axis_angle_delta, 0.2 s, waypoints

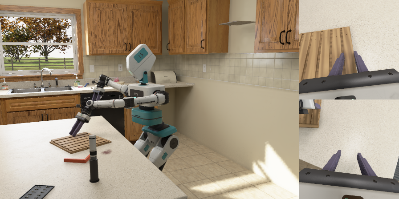R 419 -269 169, 42 1 -91, 0 -100 -1, 62. L 720 -4 32, 64 6 -76, 11 -99 2, 37. Base. Camera 1419 1852 594, -60 -78 -16, -79 61 -1

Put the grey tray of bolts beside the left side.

right position: 0.0 0.0 0.0; rotation: 0.68 0.24 -0.69 0.6
left position: 0.0 0.0 -0.3; rotation: -0.27 0.96 0.09 0.4; gripper: 2.7
base: 0.0 0.0 0.0
